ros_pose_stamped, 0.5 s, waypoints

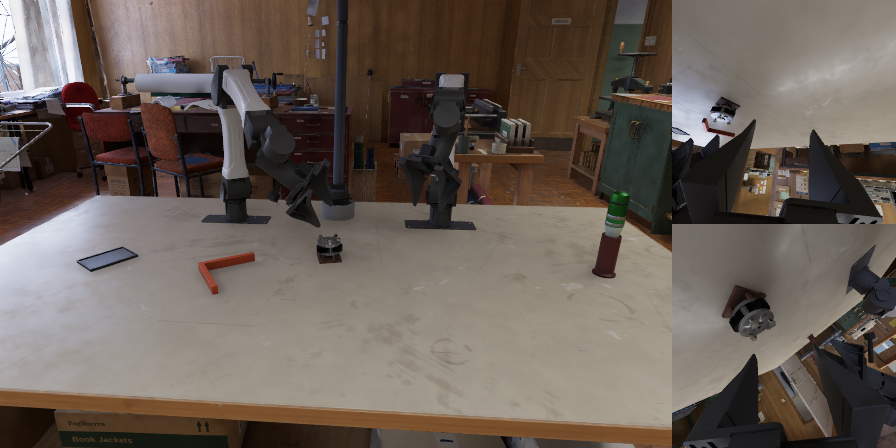R 305 -15 112, -1 79 -61, -84 32 43, 72. L 276 237 131, 44 -35 -83, 65 76 3, 70. Camera 1361 104 476, -94 -8 -35, -8 100 0
right_pose: {position: {x: 0.3054, y: -0.0146, z: 0.1122}, orientation: {x: -0.432, y: 0.786, z: 0.391, w: 0.209}}
right_gripper: {position: 0.0718}
left_pose: {position: {x: 0.2763, y: 0.2372, z: 0.1312}, orientation: {x: 0.333, y: 0.896, z: -0.088, w: 0.281}}
left_gripper: {position: 0.0700}

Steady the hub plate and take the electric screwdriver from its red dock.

right_pose: {position: {x: 0.3138, y: -0.0211, z: 0.1392}, orientation: {x: -0.232, y: 0.883, z: 0.406, w: 0.028}}
right_gripper: {position: 0.0716}
left_pose: {position: {x: 0.2840, y: 0.3375, z: 0.1598}, orientation: {x: 0.069, y: 0.946, z: -0.006, w: 0.316}}
left_gripper: {position: 0.0701}
